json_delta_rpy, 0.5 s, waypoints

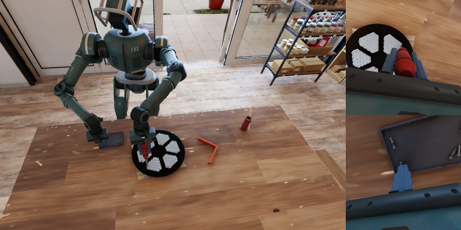R 513 -118 19, 0 0 -100, -24 97 0, 0. L 656 170 207, 25 6 -97, 24 -97 0, 30. Base. Camera 1100 282 983, -66 1 -75, -2 100 4

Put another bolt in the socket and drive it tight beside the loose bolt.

{"right": {"position": {"x": -1.1, "y": 2.6, "z": 8.5}}, "left": {"position": {"x": 0.1, "y": -0.2, "z": -0.8}, "grip": 0.00}, "base": {"forward": 0.0, "left": -0.1, "turn_left": 0.0}}
